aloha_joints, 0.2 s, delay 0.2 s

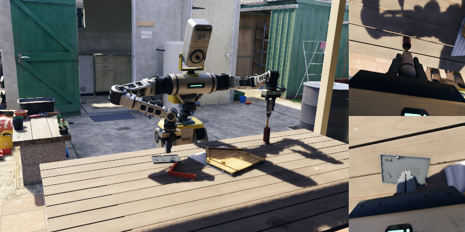R joints 85 66 -108 127 -98 78 -123, 296 -249 50, -15 0 -99, -7 100 1, 2. L joints 109 107 -90 125 -84 107 19, 252 440 217, 0 0 -100, 0 -100 0, 32. Torso joints 366. Base. Camera 1786 -891 666, -88 40 -25, 41 91 3
[1.898, 1.863, -1.577, 2.185, -1.465, 1.876, 0.339, 0.29, 1.491, 1.154, -1.883, 2.219, -1.703, 1.360, -2.143, 0.02, 0.366, 0.000, 0.000, 0.000]

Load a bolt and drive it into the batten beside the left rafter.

[1.912, 1.754, -1.506, 2.206, -1.300, 1.890, 0.512, 0.20, 1.542, 1.105, -1.864, 2.013, -1.391, 1.362, -1.856, 0.00, 0.360, 0.000, 0.000, 0.000]
